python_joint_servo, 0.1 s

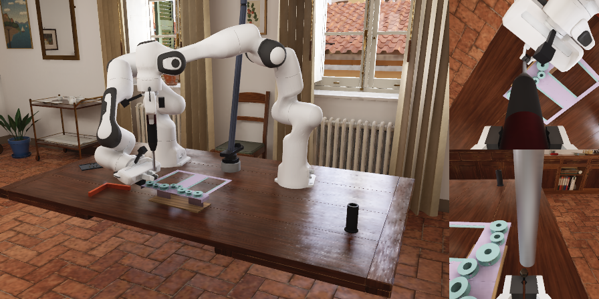R joints -8 36 25 117 89 60 30, 589 -42 139, 0 98 -21, 100 0 0, 2. L joints 22 19 17 88 -6 74 -12, 590 -33 372, 1 0 -100, -79 -61 0, 37. Camera 1797 916 669, -85 -45 -27, -46 89 -1
right.servo_j([-0.134, 0.635, 0.438, 2.044, 1.546, 1.053, 0.515])
right.gripper.move(0.002)
left.servo_j([0.387, 0.339, 0.298, 1.529, -0.102, 1.285, -0.213])
left.gripper.move(0.037)

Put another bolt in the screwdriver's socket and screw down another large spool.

right.gripper.move(0.000)
left.servo_j([0.383, 0.331, 0.298, 1.553, -0.099, 1.269, -0.215])
left.gripper.move(0.027)
